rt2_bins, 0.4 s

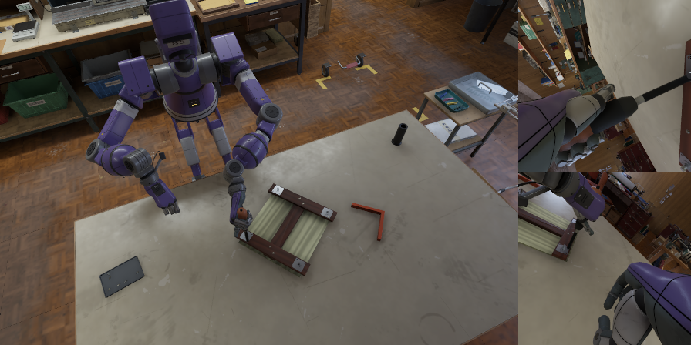R 556 -208 172, 0 -1 -100, 94 34 0, 4, tips 17 33 106, 18 61 108, 7 43 74, -10 40 66. L 760 43 184, 80 50 -33, -50 86 9, 0, tips 66 -96 79, 21 -30 73, 6 -26 65, -11 -25 60. Base. Camera 1226 -67 1119, -59 18 -79, 35 93 -5

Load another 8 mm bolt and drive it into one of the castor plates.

0 128 128 128 128 128 128 245 128 128 128 128 128 128 128 128 128 128 128 128 127 128 128 128 128 128 255 128 128 128 128 128 128 128 128 128 128 128 128 128 128 128
